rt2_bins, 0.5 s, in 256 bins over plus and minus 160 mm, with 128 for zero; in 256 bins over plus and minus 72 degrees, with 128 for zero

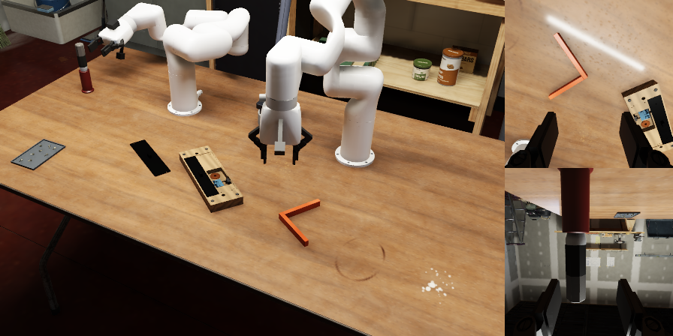R 54 -712 152, 97 -8 -24, 8 100 -1, 60. L 471 258 230, 0 0 -100, 43 -90 0, 66. Camera 1548 772 1049, -71 -39 -58, -48 88 0

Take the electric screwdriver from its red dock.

0 135 116 121 129 126 128 82 128 128 128 128 128 128 65
